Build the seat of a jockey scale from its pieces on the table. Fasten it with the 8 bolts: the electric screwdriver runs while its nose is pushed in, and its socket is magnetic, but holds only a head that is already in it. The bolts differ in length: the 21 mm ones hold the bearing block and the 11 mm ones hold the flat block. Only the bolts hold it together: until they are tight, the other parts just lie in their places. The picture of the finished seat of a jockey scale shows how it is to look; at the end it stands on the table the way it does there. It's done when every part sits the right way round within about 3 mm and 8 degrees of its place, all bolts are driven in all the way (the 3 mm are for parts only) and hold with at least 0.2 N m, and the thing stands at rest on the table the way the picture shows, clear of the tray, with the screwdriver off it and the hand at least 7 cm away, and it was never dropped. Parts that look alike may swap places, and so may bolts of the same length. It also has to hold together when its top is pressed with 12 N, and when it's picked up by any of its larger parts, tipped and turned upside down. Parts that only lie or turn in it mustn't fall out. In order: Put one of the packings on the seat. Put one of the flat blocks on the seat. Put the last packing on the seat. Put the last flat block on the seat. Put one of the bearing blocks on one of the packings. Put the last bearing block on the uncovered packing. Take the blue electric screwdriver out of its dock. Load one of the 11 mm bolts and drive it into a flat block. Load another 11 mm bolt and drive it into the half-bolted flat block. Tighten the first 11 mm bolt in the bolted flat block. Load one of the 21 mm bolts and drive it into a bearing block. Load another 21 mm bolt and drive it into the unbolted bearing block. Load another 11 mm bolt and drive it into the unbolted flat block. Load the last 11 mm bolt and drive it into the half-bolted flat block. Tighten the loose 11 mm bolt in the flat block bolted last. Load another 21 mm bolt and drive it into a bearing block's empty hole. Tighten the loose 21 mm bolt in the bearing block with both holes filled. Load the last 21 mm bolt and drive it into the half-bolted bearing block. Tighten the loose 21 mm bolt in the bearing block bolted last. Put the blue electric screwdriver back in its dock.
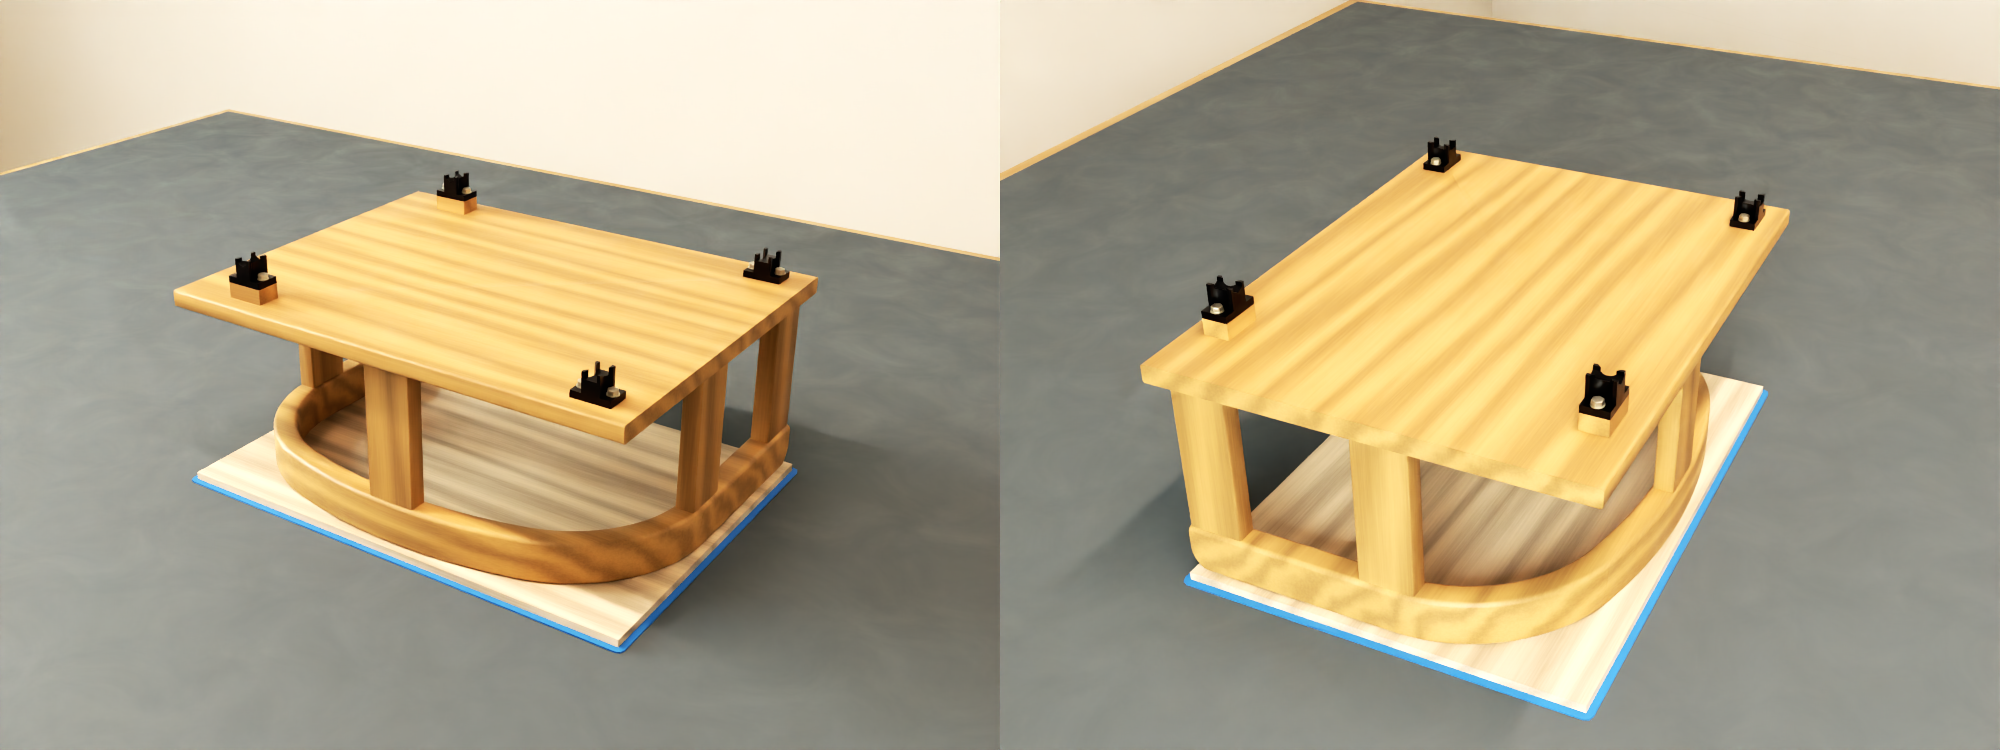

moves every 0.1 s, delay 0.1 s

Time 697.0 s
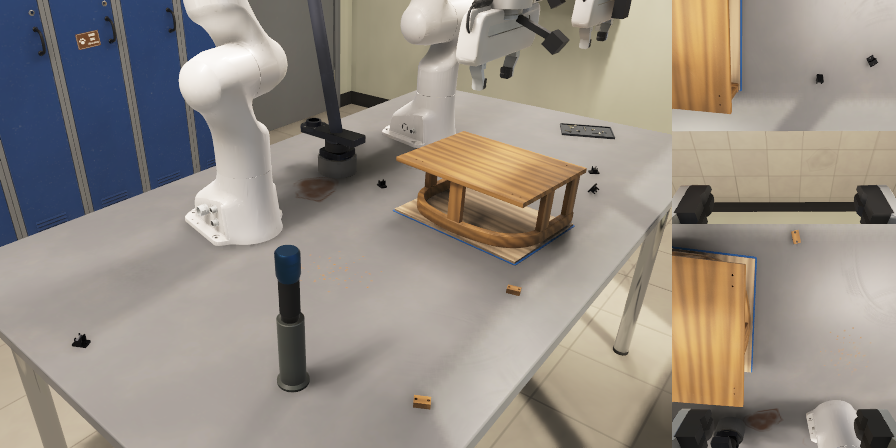C528 R563564492500600500435500424080e452487533 L630563565500600500565500576080e567487664

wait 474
R500501500500499500500 L500501501500501500500
R501505498500496500500 L502505503500505500500
R502512496500492500500 L505511505500510500500
R504523494500486500500 L509521510500518500500
R507532492500479500500 L512529515500526500500
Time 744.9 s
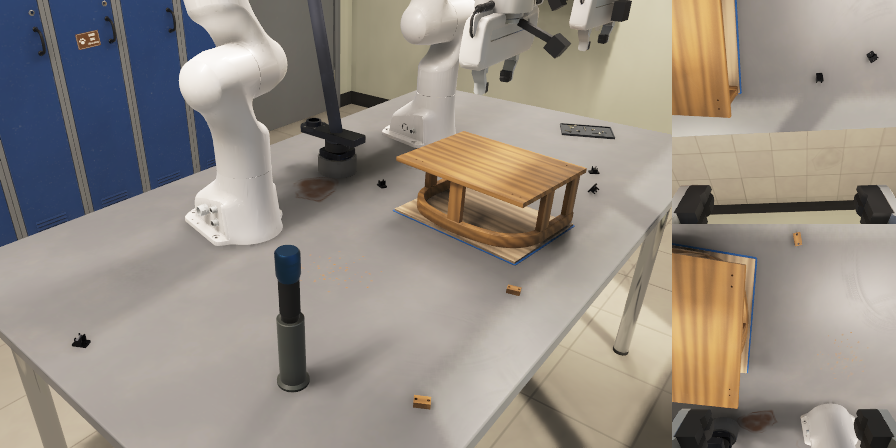C528 R563566491500600500440500420080e453487532 L631565566500600500571500571080e567487664

R508541490500474500500 L515536519500532500500
R508545488500471500460 L517540521500536500460
R508547488500470500460 L517542521500537500460
R508547488500469499460 L517542521500537500460
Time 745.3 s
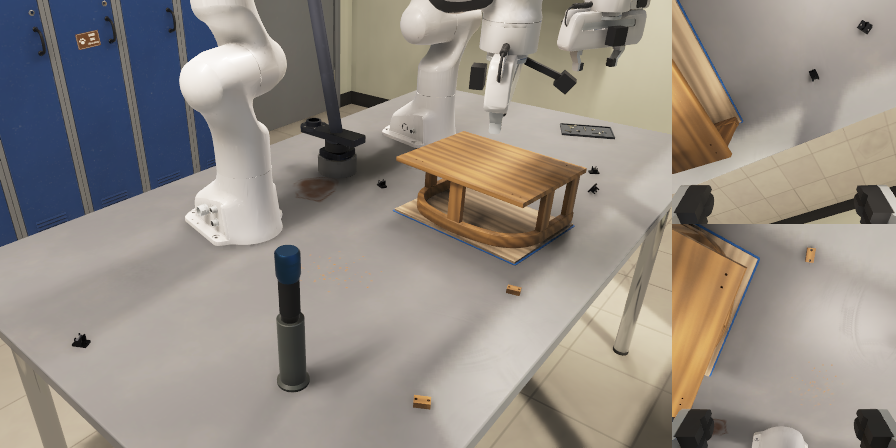C528 R566582487499600500472500404080e462488527 L637580573500600500595500533080e570487664

R508547487500469499500 L517541521500537499460
R508547486499470499472 L517541522499538499471
R509547487499470499500 L517542522499538500500
R509547488500469499500 L517543522500537500500
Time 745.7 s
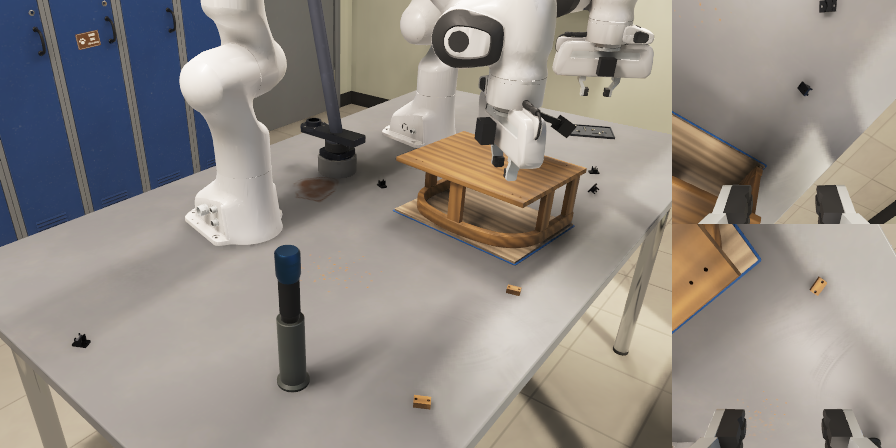C528 R570601482499600500518500402037e474491520 L645597582500600500597500477029e576488660

R509547487500469499500 L517543521500537499500
R510547487500470499500 L517543521500537499500
R510547487500470499500 L518542521500537500500
R509546487500470499500 L518542521500538500500
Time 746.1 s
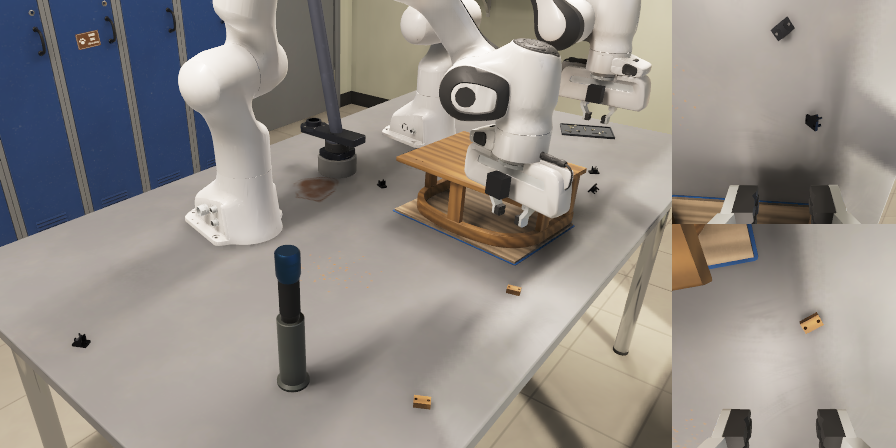C528 R573621477500600500560500420037e488498512 L652615591500600500570500429028e585490652

R508542488499473499500 L518541521500538499500
R507535490499478499500 L517541520500536499500
R505524493500485499500 L515537518500532500500
R503515495500491499500 L513532516500527500500
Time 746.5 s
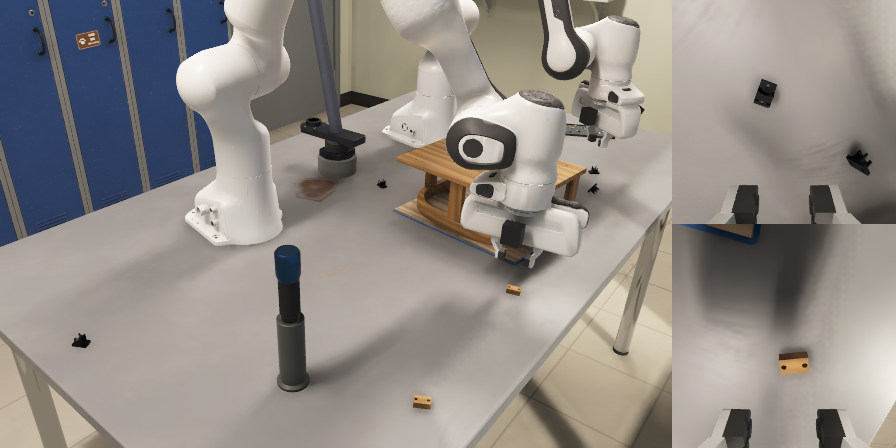C528 R577639472500600500586500450037e499508503 L659633599500600500521500402028e596496643

L510522511500520499500
R501502499500499500500 L506513506500512499500
L503505502
L501502501500501500500
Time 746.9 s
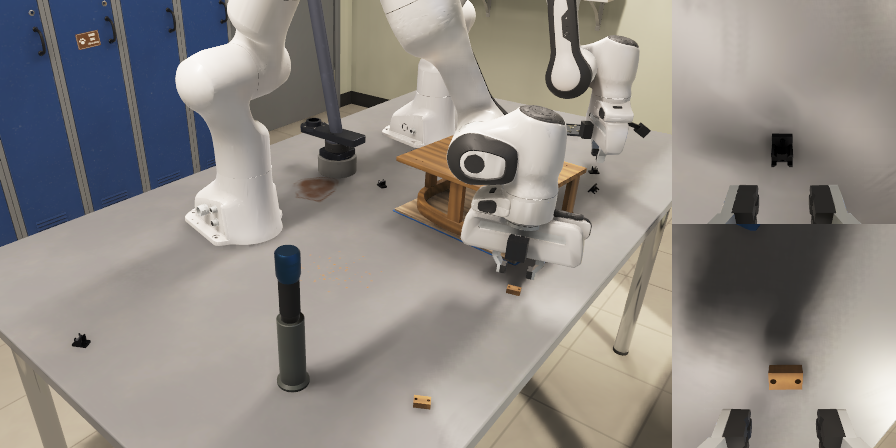C528 R577643471500600500590500457037e500511501 L664643604500600500490500400028e605501640

L500500500
hold
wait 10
R500502501
R500505501
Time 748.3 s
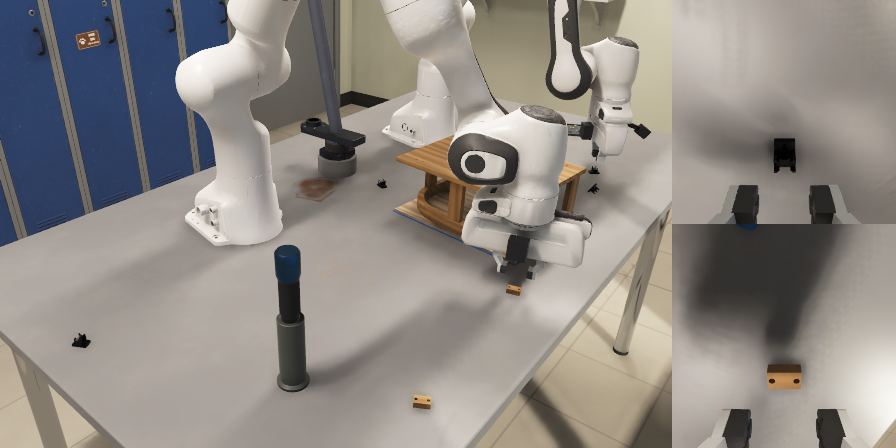C528 R578643471500600500590500457037e500511501 L664643605500600500489500401028e606501640

R500509501
R500513500
R500516500
R500516500
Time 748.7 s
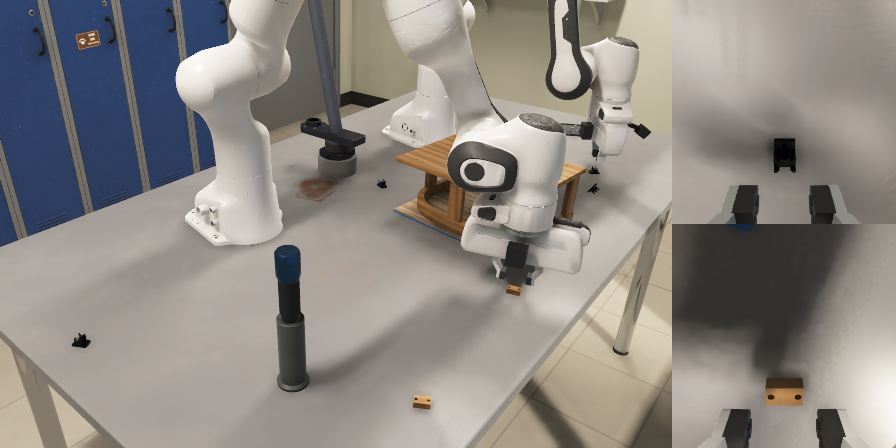C528 R578647471500600500590500457037e502513500 L664643605500600500489500401028e606501640

R500511499
R500507499
R500504499
hold
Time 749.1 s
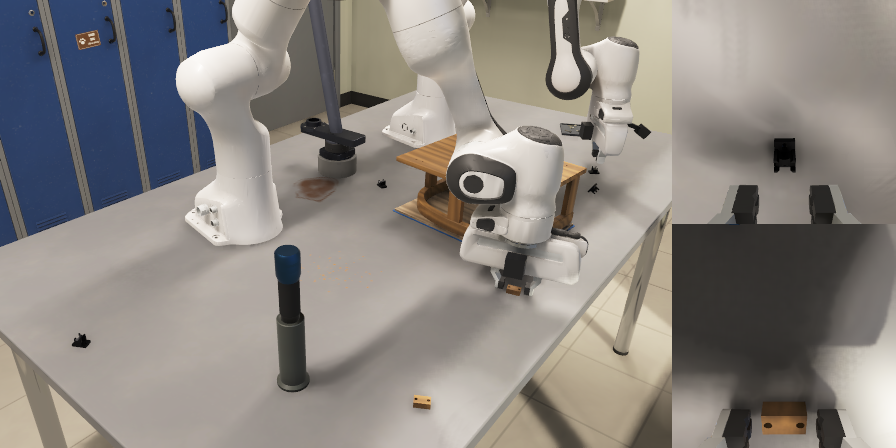C528 R578651471500600500590500457037e505516498 L664643605500600500489500401028e606501640

hold
R500500500500500500463
hold
hold
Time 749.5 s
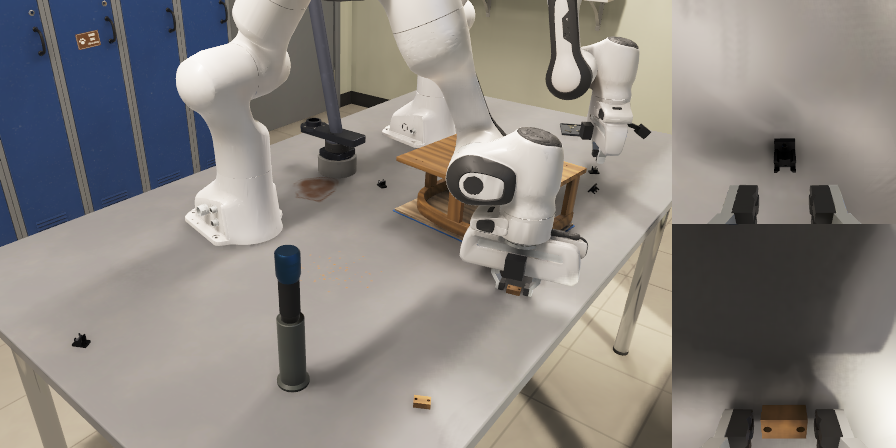C528 R578652471500600500590500457027e505516498 L664643605500600500489500401028e606501640

hold
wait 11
R500497500
R500492500
R500483502
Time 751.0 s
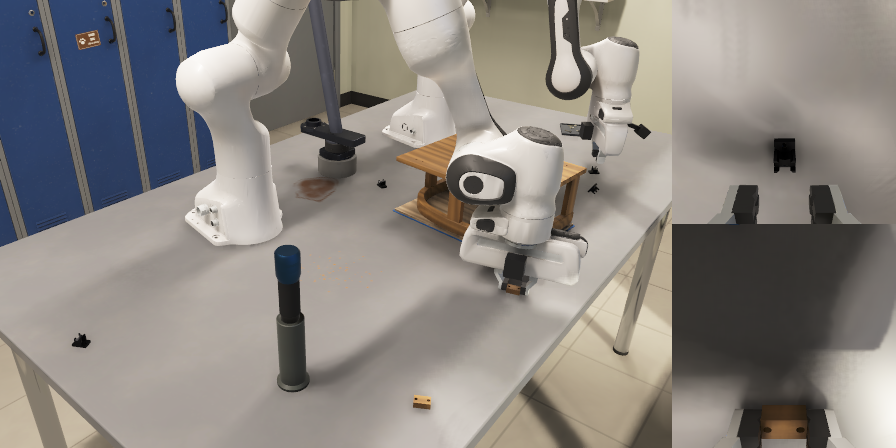C528 R578651471500600500590500457023e505516498 L664643605500600500489500401028e606501640

R500475505
R501465510500501500500
R501459514
R501456519500502500500
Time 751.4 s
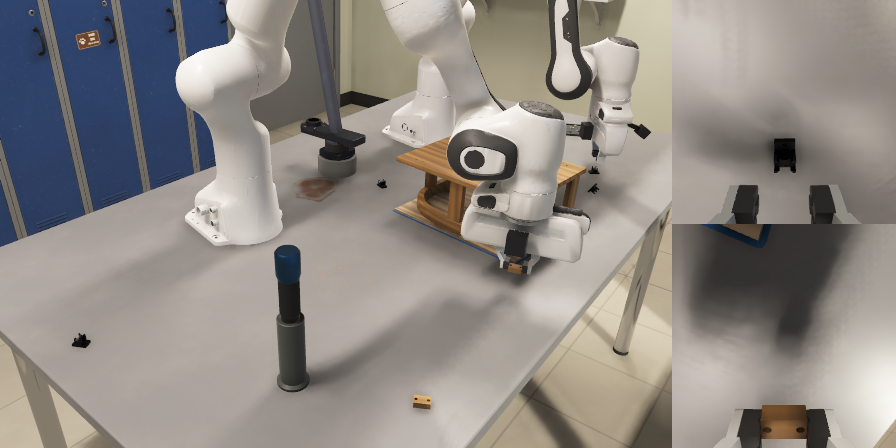C528 R578639474500600500590500456023e500510501 L664643605500600500489500401028e606501640

R500456523500503501500
R501458528500503501500
R501460530500503500500
R500467534501503500500
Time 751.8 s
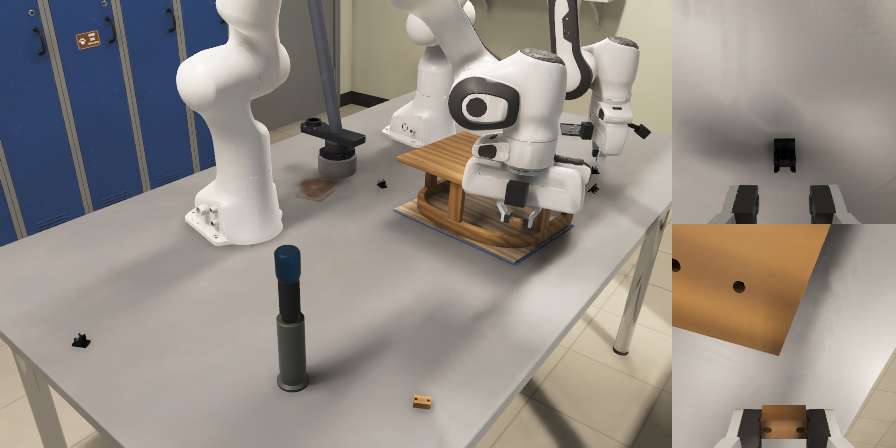C528 R578621484500600499588499453023e490500510 L664643605500600500489500401028e606501640

R500474539501503501500
R500483543500504501500
R500490547500504500500
R500496548500504500500
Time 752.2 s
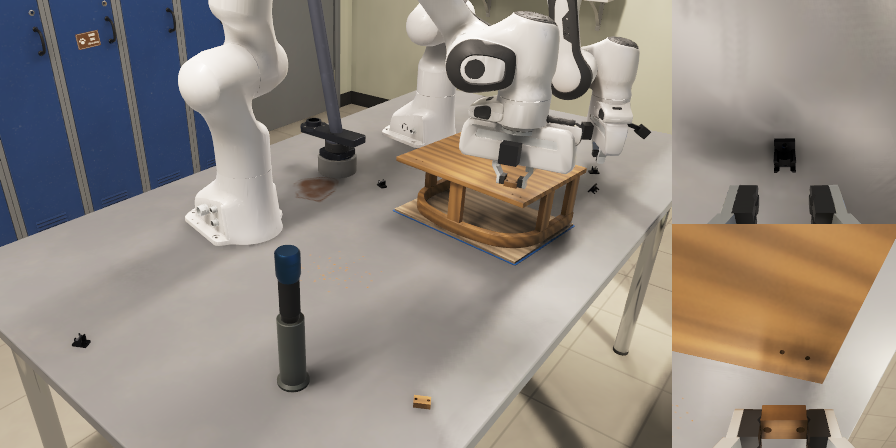C528 R578611501500600499585499448023e483494519 L664643605500600500489500401028e606501640

R501498550501504500500
R501500551500505500500
R500500551500505500500
R500500550500504500500
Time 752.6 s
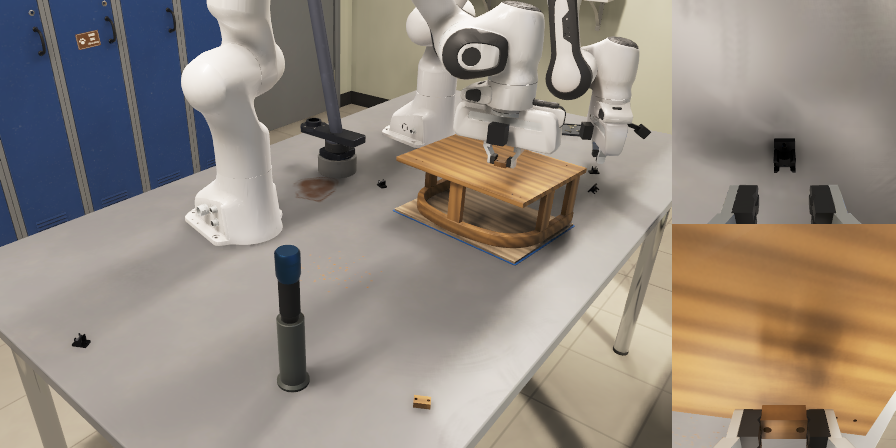C528 R578611522500600499581499441023e481493524 L664643605500600500489500401028e606501640

R501500550501504500500
R501501550501505500500
R501500550500505500500
R501500550500504500500
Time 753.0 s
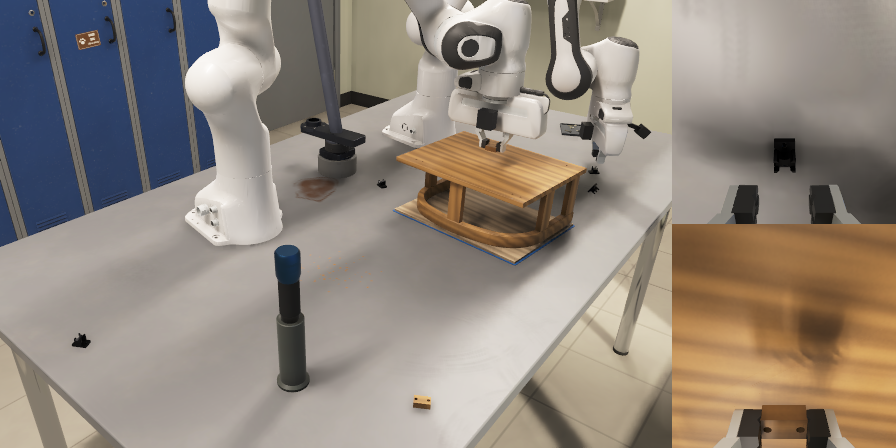C528 R579611543500600500577499436023e482493528 L664643605500600500489500401028e606501640

R501500551501504500500
R500501550501504500500
R500501550500504500500
R500503545500504500500
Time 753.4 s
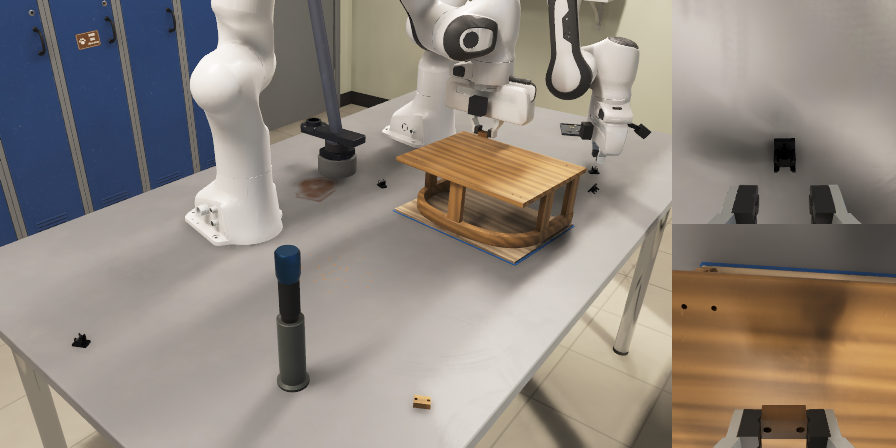C528 R579611564500600500572500431023e485495532 L664643605500600500489500401028e606501640

R500503539500504500500
R500503528
R500502518501501500500
R501501507
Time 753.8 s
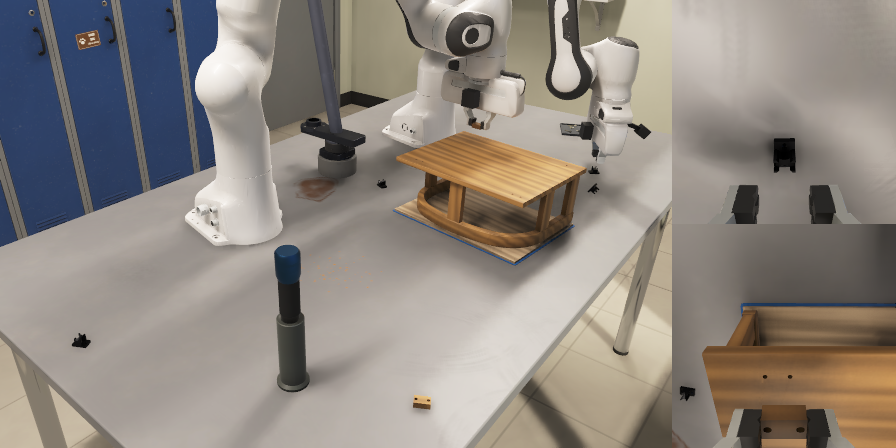C528 R579612579500600499569499427023e489497536 L664643605500600500489500401028e606501640

R501500503
hold
hold
hold
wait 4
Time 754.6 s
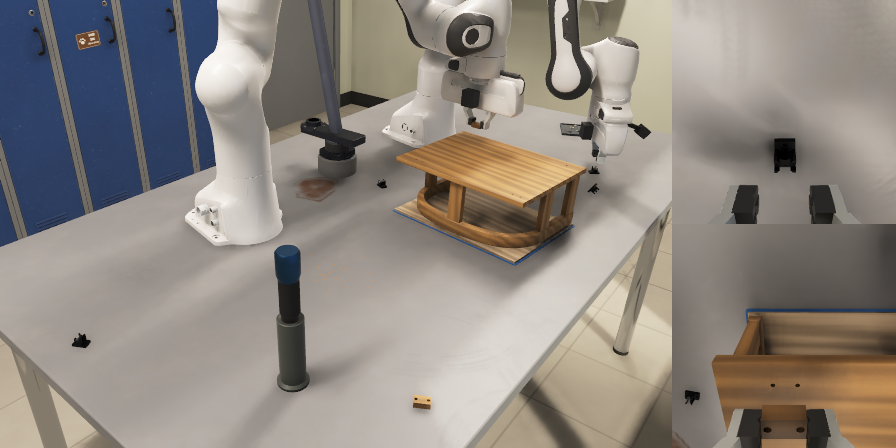C528 R579612580500600500568500427023e490497536 L664643605500600500489500401028e606501640

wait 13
R500501500
R500503500
R500507500
R500510499
R499510499500501499500
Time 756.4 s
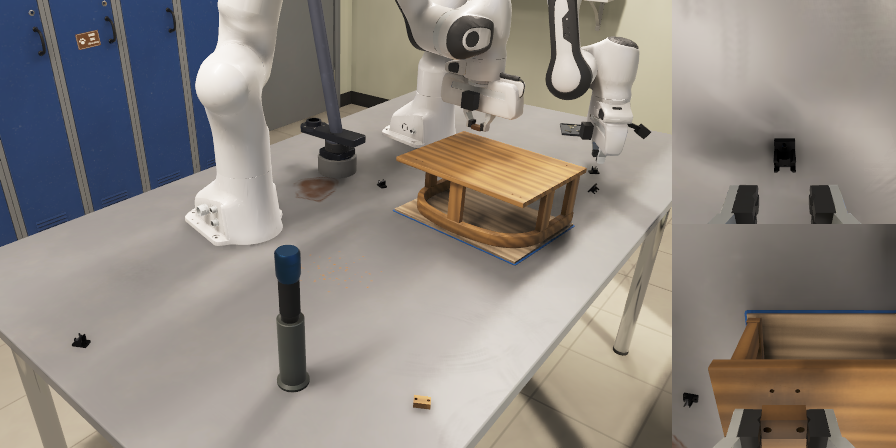C528 R579614580500600500568500427023e491498536 L664643605500600500489500401028e606501640

R500507499
R500505500
R500504499
R500503500
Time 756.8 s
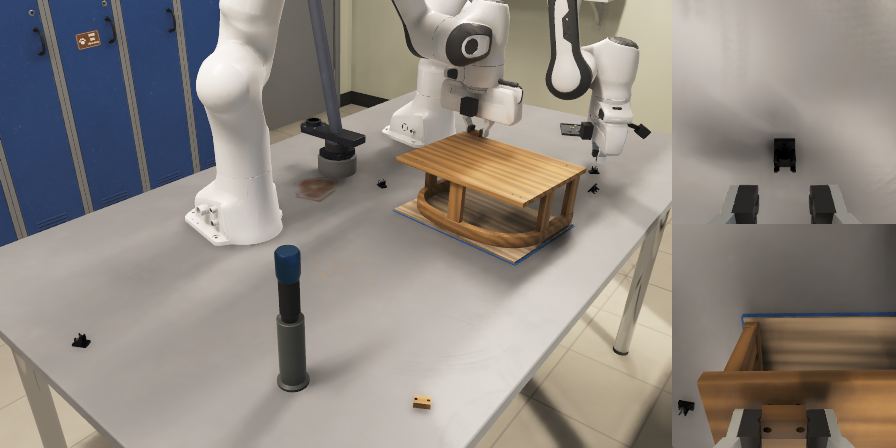C528 R579617580501600500568500426023e493499536 L664643605500600500489500401028e606501640

R500502500
R500502500
R500502500
R500502500
